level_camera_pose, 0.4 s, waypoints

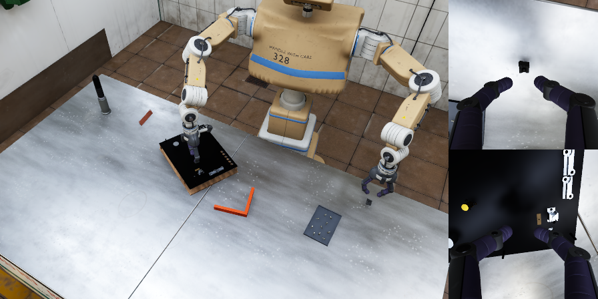R -126 1174 997, 2 100 -5, 37 -5 -93, 28, tips 0 -23 146, 0 22 147. L 566 1195 832, 0 100 1, 95 1 -31, 27, tips 0 22 146, 0 -21 147. Base. Camera 1270, 0 75 66, 100 0 0
R468793499502600495537495407028t500500500i500500500 L642799458500600501595501469027t500500500i500500500 B500500500

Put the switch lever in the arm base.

R468793499503600495537495407028i500501500 L642803458500600501594500466027t500499500
